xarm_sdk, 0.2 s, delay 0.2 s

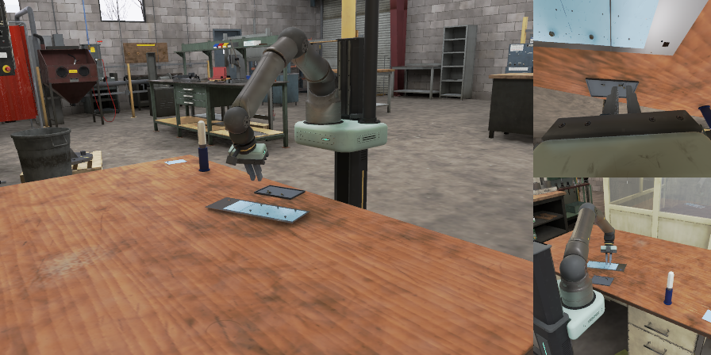R 535 198 844, -43 -22 -87, 49 -87 -2, 13. Base. Camera 1337 1317 1209, -58 -77 -26, -79 61 -3
arm.set_servo_cartesian([534.7, 197.8, 843.8, -178.6, 29.0, 30.3])
arm.set_gripper_position(103)
base.move(0.0, 0.0, 0.0)

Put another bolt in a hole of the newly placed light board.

arm.set_servo_cartesian([509.7, 187.4, 840.7, -178.3, 39.5, 1.6])
